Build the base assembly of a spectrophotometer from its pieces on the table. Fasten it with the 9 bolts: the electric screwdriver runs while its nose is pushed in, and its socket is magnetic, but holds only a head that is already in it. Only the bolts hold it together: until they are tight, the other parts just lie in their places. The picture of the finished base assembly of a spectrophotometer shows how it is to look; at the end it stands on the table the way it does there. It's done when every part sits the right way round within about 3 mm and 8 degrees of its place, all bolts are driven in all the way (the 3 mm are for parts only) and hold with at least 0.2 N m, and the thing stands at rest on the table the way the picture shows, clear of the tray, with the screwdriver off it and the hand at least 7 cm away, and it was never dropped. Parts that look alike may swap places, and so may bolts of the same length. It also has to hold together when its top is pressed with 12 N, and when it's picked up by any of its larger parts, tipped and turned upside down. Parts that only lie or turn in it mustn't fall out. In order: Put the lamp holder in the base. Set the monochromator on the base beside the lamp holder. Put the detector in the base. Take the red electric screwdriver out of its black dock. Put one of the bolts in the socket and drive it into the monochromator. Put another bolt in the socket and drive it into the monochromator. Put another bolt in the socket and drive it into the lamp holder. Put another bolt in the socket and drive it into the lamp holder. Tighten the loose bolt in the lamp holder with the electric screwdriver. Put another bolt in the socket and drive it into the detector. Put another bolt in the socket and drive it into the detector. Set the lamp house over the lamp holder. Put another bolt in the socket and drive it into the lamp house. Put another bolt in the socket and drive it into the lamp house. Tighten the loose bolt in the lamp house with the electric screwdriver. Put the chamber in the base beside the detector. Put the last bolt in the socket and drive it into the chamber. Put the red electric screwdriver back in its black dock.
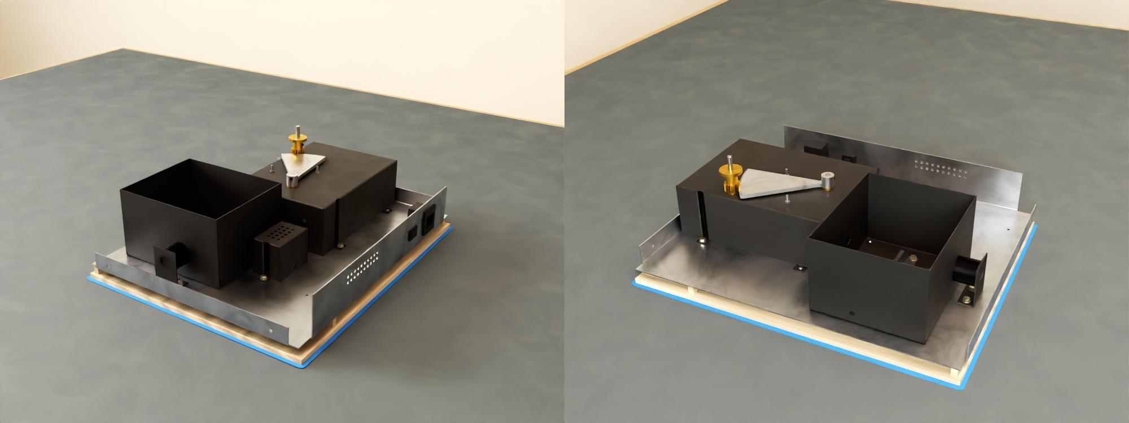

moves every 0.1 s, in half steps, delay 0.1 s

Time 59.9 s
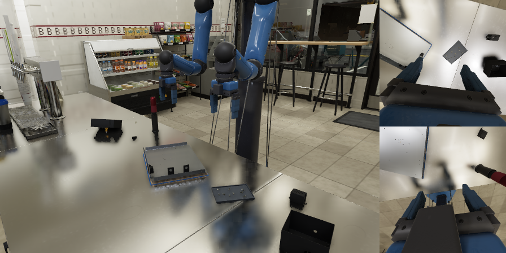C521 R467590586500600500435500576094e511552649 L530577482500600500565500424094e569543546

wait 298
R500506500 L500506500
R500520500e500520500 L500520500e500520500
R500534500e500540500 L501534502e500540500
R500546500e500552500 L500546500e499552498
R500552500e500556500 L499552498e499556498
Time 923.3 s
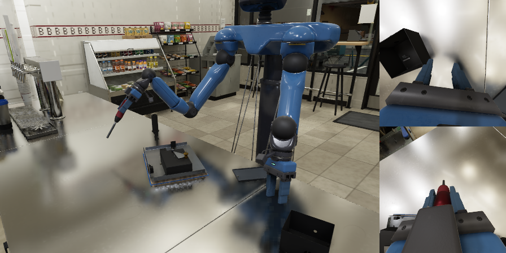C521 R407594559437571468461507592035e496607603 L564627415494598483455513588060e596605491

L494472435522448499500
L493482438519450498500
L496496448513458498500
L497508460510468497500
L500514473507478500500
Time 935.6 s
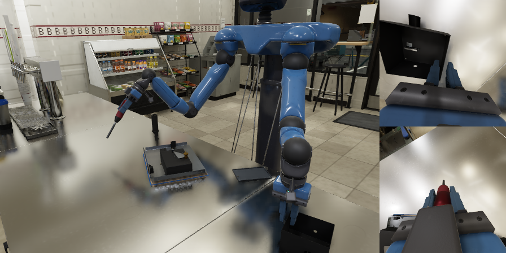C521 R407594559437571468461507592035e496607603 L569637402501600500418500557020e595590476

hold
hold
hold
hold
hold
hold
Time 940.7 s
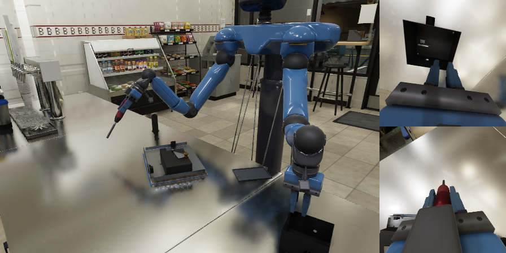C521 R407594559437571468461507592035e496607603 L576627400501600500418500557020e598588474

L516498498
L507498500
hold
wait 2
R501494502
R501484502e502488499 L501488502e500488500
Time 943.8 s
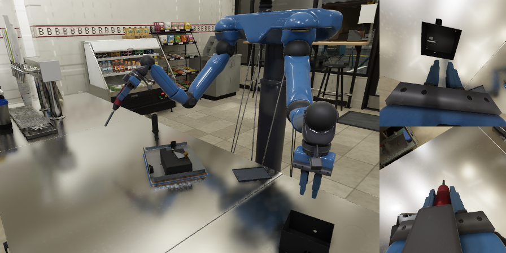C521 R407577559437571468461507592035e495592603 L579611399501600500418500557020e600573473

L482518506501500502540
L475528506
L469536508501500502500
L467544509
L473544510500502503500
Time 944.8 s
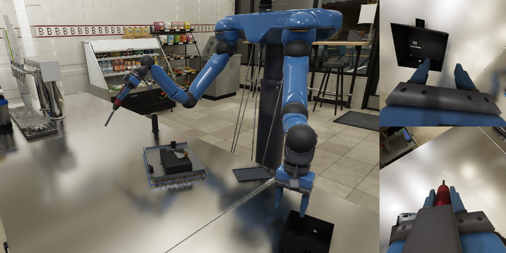C521 R407577559437571468461507592035e495592603 L569627402499600501418498557060e596576476

hold
L502498499
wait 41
L500500500
L498500497500498500460
L495502494
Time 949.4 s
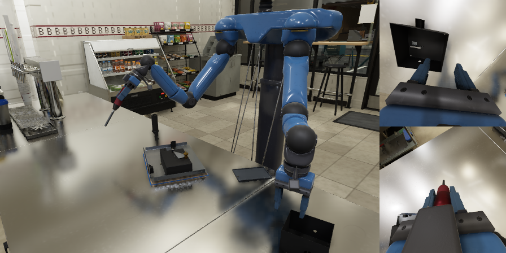C521 R407577559437571468461507592035e495592603 L569628402499600501418498557060e596576476

L493504490499500498500
L493506490
L493504490499500498500
L494502492
L495502494
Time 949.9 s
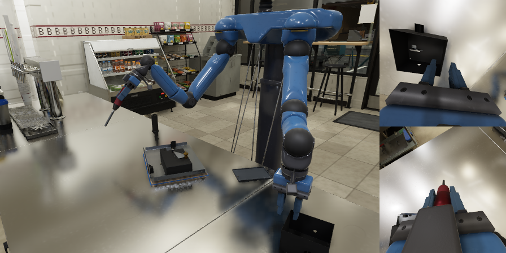C521 R407577559437571468461507592035e495592603 L566629399500600501418500557021e594572474

hold
L500498497499498498500
hold
L501500502500500500500
hold
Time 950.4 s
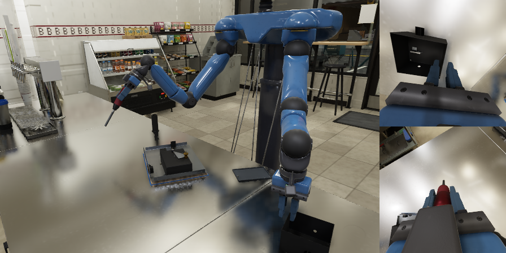C521 R407577559437571468461507592035e495592603 L566629398501600500417501556020e593570473

hold
hold
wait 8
L500502500
L500506500
L501510502
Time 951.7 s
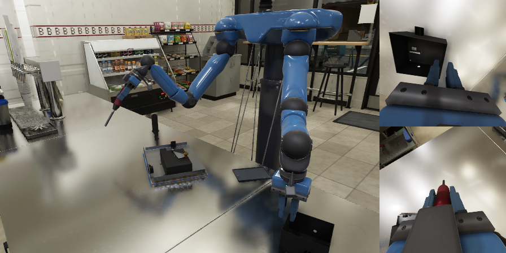C521 R407577559437571468461507592035e495592603 L566630398501600500417500556020e593570473

L501516502
L501518502
L501516502
L502516499
L502516499
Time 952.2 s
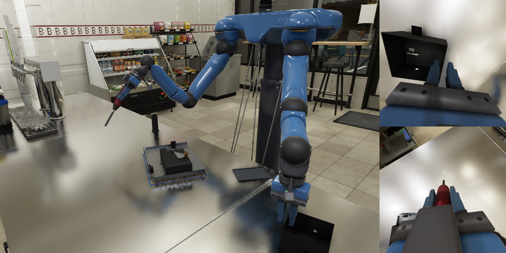C521 R407577559437571468461507592035e495592603 L566635398501600500417500556020e593570473

L501512502
L501508502
L500504500
hold
hold
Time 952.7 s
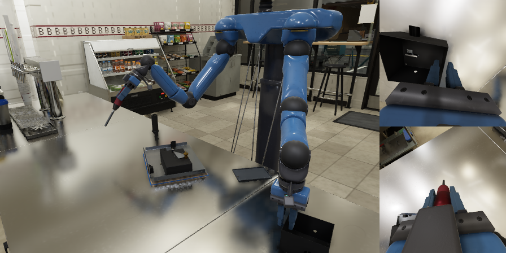C521 R407577559437571468461507592035e495592603 L566637398501600500417500556020e593570473

L503498500500500500480
hold
hold
L500500500
hold
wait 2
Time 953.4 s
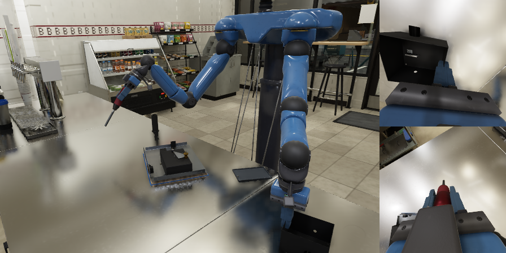C521 R407577559437571468461507592035e495592603 L566637398501600500417500556000e593569473

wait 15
L501496502
L500492500
L500484500
L502474499
L503470500
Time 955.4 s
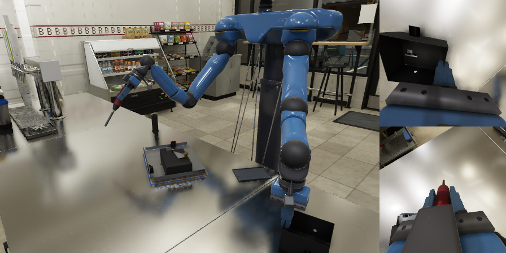C521 R407577559437571468461507592035e495592603 L566636398500600501417500556000e593570473

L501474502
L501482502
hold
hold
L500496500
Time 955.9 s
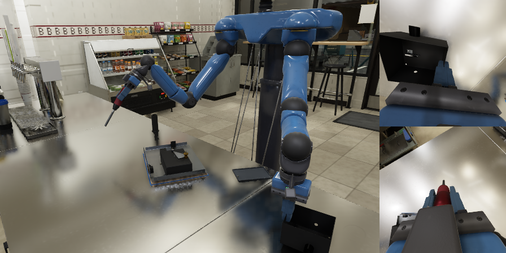C521 R407577559437571468461507592035e495592603 L566631398500600501417500556000e593570473

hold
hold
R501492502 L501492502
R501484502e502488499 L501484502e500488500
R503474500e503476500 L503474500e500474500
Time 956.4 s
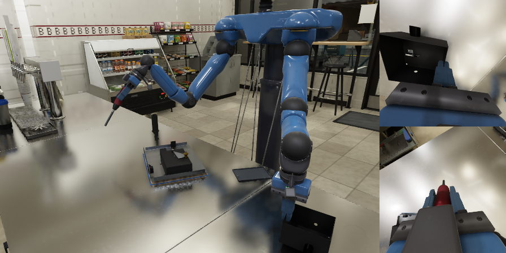C521 R407577559437571468461507592035e495592603 L566630398500600501417500556004e593570473

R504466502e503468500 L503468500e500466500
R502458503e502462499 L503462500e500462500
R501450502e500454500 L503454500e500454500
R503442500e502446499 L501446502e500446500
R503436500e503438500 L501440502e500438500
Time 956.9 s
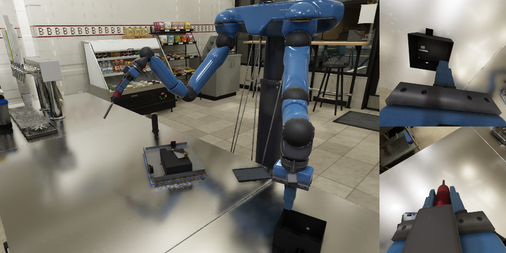C521 R407566559437571468461507592035e495582603 L566620398501600501417500556000e593561473

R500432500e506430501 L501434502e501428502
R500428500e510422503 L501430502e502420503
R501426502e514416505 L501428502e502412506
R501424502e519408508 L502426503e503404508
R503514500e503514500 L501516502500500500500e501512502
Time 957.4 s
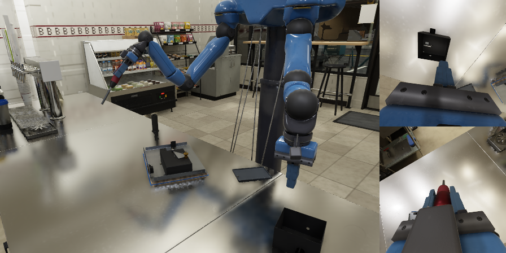C521 R407547559437571468461507592035e492567601 L566601398501600502417500556000e592545472

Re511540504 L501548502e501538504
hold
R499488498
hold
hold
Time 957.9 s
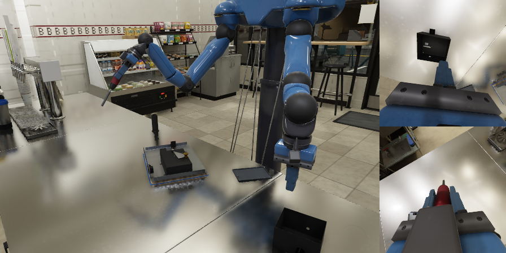C521 R407551559437571468461507592035e493569601 L565605397501600502417500556000e592547472

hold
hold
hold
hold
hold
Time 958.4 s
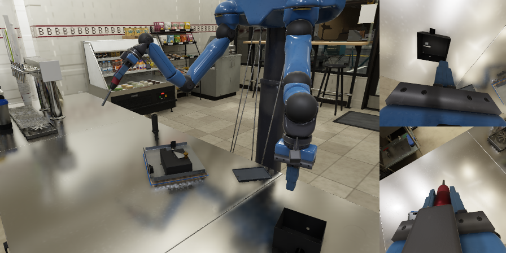C521 R407551559437571468461507592035e493569601 L566605398501600502417500556000e592547472

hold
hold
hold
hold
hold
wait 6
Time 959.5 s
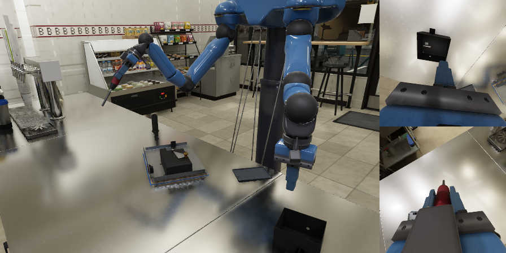C521 R407551559437571468461507592035e493569601 L566605398501600502417500556000e592547472

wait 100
R501500502 L501502502
R501512502e500514500 L501514502e501518502
R503528500e499532498 L503530500e501534502
R502542499e499546498 L502544499e500548500
R500548500e499552498 L499550498e500554500
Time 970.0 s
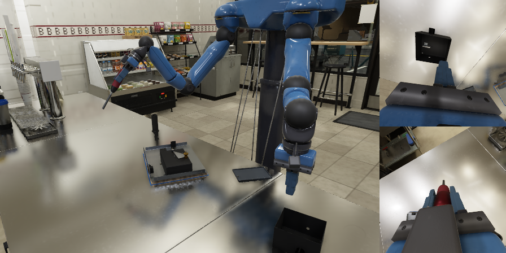C521 R408556559437571468461507592035e493572601 L566610398501600502417500556000e593551472

R501552502e497556500 L500554500e500558500
R501548502e496556498 L500550500e500558500
R503540500e493550498 L502542499e500552497
R503526500e492538496 L502528499e500540497
R503508500 L502512499
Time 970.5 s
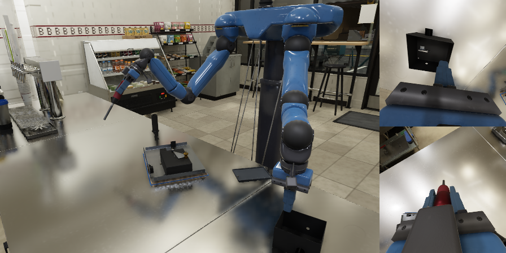C521 R407570559437571468461507592035e493586602 L566624398501600502417500556000e593564472

R501498502
L501498502
hold
hold
hold
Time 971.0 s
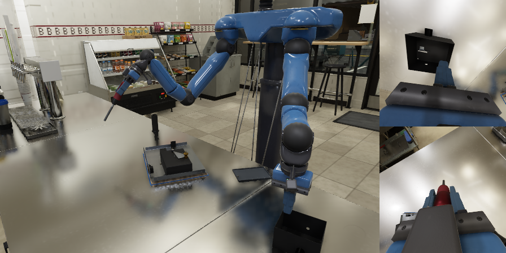C521 R407570560437571468461507592035e493588601 L566624398501600502417500556000e592566472

hold
hold
L498498504498500501500
L493496508498500501540
L489496508498500501540
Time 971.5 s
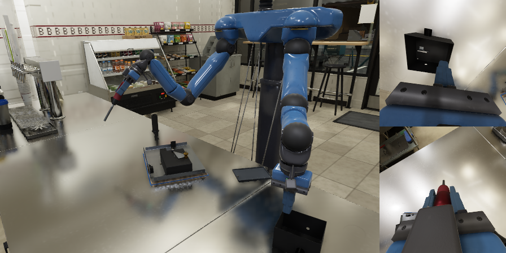C521 R407570559437571468461507592035e493588601 L565624398501600501417500556000e592568473

L488500507498500501540
L487506510498500501540
L488510511498500501540
L493512508500500500540
L497514502500500500529
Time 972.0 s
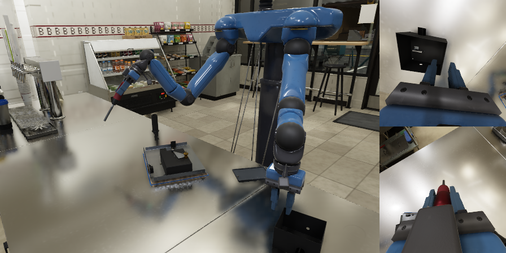C521 R407570559437571468461507592035e493588601 L562626401500600500417500556045e591570475

L500512500
L503510500
hold
hold
hold
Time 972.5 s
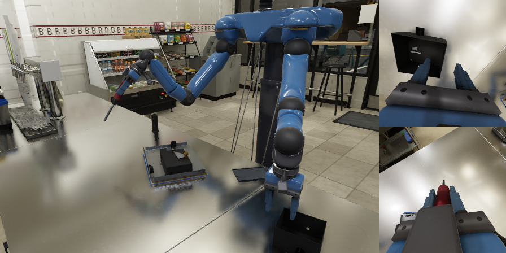C521 R407570559437571468461507592035e493588601 L562628401500600500417500556059e591570475

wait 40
L500502500500500500461
L501506502
L501512502
L501518502
L501522502
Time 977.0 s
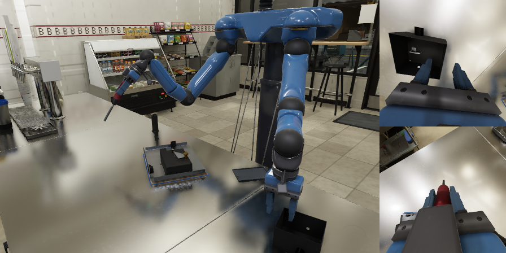C521 R407570559437571468461507592035e493588601 L562630401500600500417500556046e591571475

L501524502
L500522500
L500520500
L502516499
L502512499
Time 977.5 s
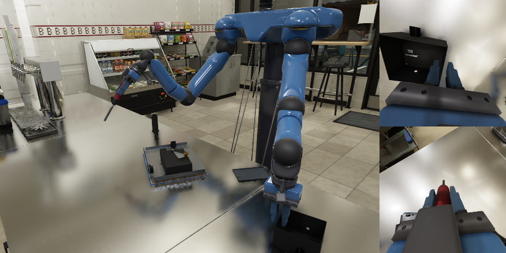C521 R407570559437571468461507592035e493588601 L562637401500600500417500556020e591570475

L500506500
L501502502
hold
L502498499500500500479
L500498500
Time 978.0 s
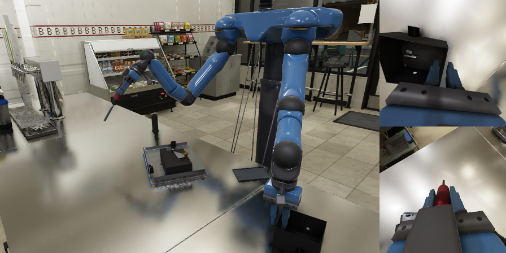C521 R407570559437571468461507592035e493588601 L562638401500600500417500556020e591569474

hold
L501500502
hold
hold
hold
hold
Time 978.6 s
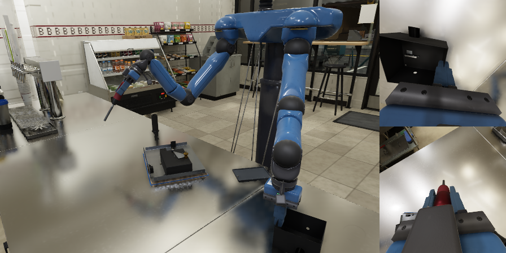C521 R407570560437571468461507592035e493588601 L562638401500600500417500556000e591569474

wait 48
L501498502
L501492502
L501480502
L500470500
L502470499
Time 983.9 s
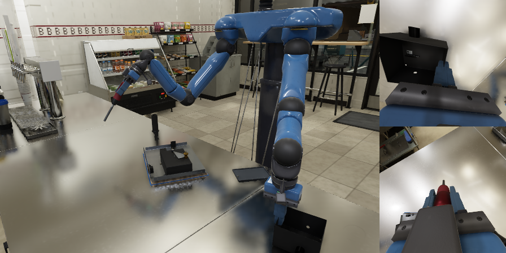C521 R407570559437571468461507592035e493588601 L562636401500600501417500556000e591570475

L503476500
L503486500
L500494500
hold
hold
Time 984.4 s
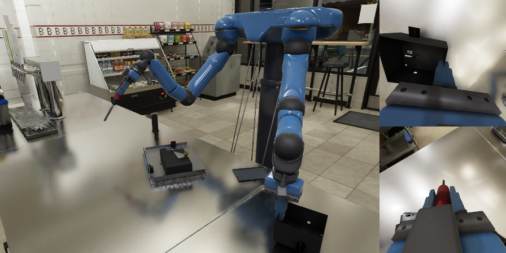C521 R407570559437571468461507592035e493588601 L562632401500600501417500556000e591570475

hold
R501494502 L501494502
R501486502 L503486500
R503476500e500480500 L503478500499500498500e500484503
R504468502e503468500 L501468502e498468501
R502460503e503462500 L501458502e498460501
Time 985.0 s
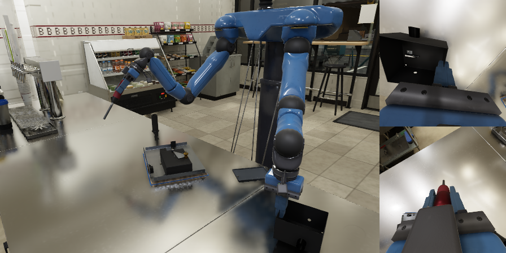C521 R407566559437571468461507592035e492584601 L562628401500600501417500556000e591567475

R502452503e501456502 L501452502e500456500
R501444502e500446500 L500444500e500448500
R501440502e503440500 L501438502e500440503
R501434502e504432502 L503434500e500432503
R502428503e508424504 L503430500497500500500e501422504
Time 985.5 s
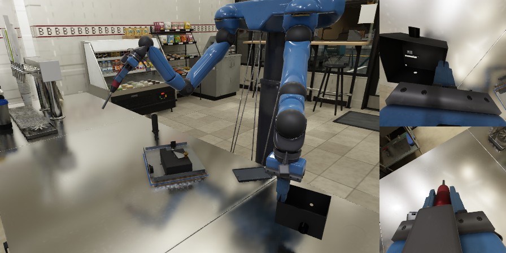C521 R407553559437571468461507592035e492573601 L562614401501600501417500556000e591556475

R502426503e512418506 L501426502e502414506
R501424502e519412508 L502424503e502406509
R501424502e523406511 L504424505e504398512
R503426500e530402513 L504426505e505392514
R503430500e536400518 L504428505e506388518
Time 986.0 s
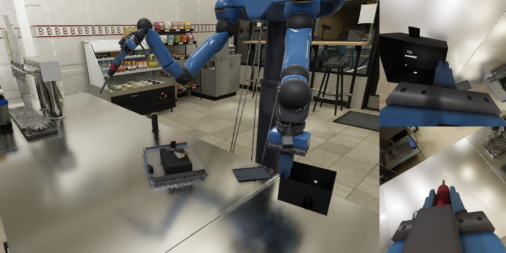C521 R407533559437571468461507592035e488556599 L561594400501600503417500556000e590541473

R501432502e540398520 L502434506e507386520
R502438503e545400524 L503438508e508386521
R502446503e551404525 L504444509e508388524
R501452502e552410526 L505452506e509392526
R501460502e552416526 L505460506e509398526
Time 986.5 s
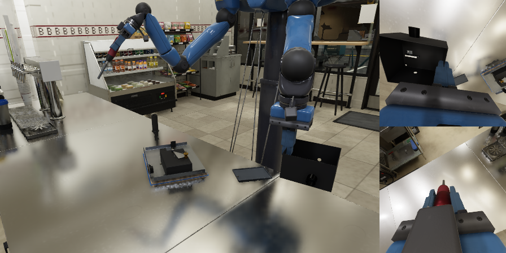C521 R407515559437571468461507592035e486539598 L561577400502600504417499556000e590524472

R501468502e552426526 L504468509e509410526
R502478503e551436525 L504480509e509422526
R504488502e547450523 L503490508e508434521
Re540462520 Le507448520
Re532470516 Le506462515
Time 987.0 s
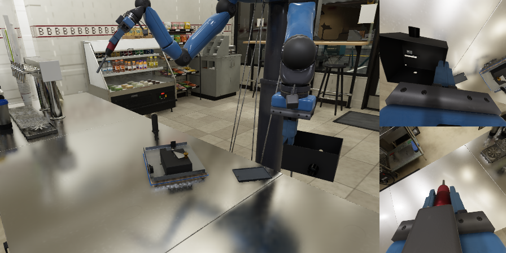C521 R407511559437571468461507592035e490531600 L561572400501600502417500556000e591515474

Re523478511 Le504474512
hold
R502498503
R501494502 L503494500
R500486500 L502488499e500492500
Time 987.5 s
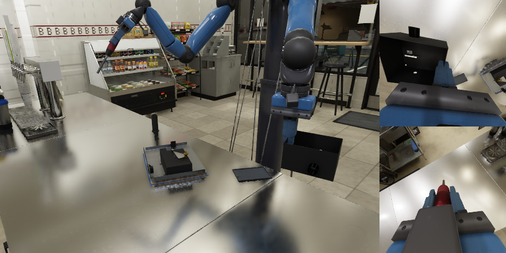C521 R408511559437571468461507592035e493529601 L562573401500600500417500556000e591512475

R501486502 L500486500
L501490502
hold
hold
hold
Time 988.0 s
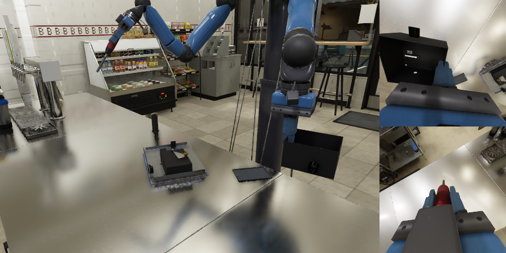C521 R407510559437571468461507592035e492527601 L562571401500600500417500556000e591511475

hold
hold
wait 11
L499498506499502498500
L495500514499506498500
L489504528499512498500
